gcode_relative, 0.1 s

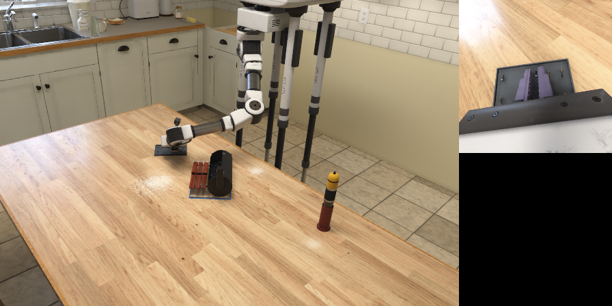R 686 -21 24, -41 -67 -62, -85 52 0, 11. Base. Camera 1571 1298 891, -60 -63 -50, -74 67 4

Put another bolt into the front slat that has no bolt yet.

G91 G1 X-0.3 Y-0.3 Z-1.6
